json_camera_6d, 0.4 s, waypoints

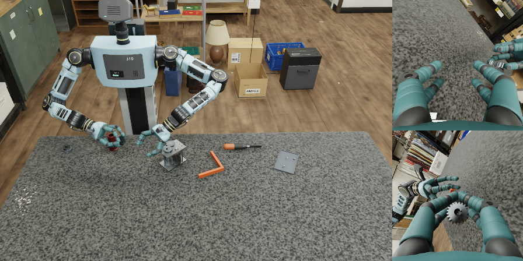R -347 45 1452, 90 43 -5, -42 89 17, 0, tips 19 -4 129, 19 6 130, -19 26 131, -19 -26 131. L -229 81 1449, -73 69 4, -67 -72 16, 54, tips 19 35 131, 19 -35 131, -19 -35 131, -19 35 131. Base. Camera 1146, 0 -77 -63
{"right": {"position": [-0.347, 0.045, 1.452], "rotation": [-0.117, 0.129, -0.985, -0.422, 0.891, 0.166], "gripper": 0.000, "thumb": [0.019, -0.004, 0.129], "index": [0.019, 0.006, 0.130], "middle": [-0.019, 0.026, 0.131], "ring": [-0.019, -0.026, 0.131]}, "left": {"position": [-0.229, 0.081, 1.449], "rotation": [-0.139, -0.087, -0.986, -0.673, -0.722, 0.159], "gripper": 0.054, "thumb": [0.019, 0.035, 0.131], "index": [0.019, -0.035, 0.131], "middle": [-0.019, -0.035, 0.131], "ring": [-0.019, 0.035, 0.131]}, "base": [0.000, 0.000, 0.000]}

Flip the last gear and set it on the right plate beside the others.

{"right": {"position": [-0.361, 0.014, 1.433], "rotation": [-0.201, 0.351, -0.914, -0.333, 0.854, 0.401], "gripper": 0.000, "thumb": [0.019, 0.017, 0.116], "index": [0.019, -0.026, 0.107], "middle": [-0.019, -0.011, 0.113], "ring": [-0.019, 0.010, 0.114]}, "left": {"position": [-0.272, 0.059, 1.458], "rotation": [0.020, -0.352, -0.936, -0.557, -0.781, 0.282], "gripper": 0.052, "thumb": [0.019, 0.035, 0.131], "index": [0.019, -0.034, 0.131], "middle": [-0.019, -0.034, 0.131], "ring": [-0.019, 0.034, 0.131]}, "base": [0.000, 0.000, 0.000]}
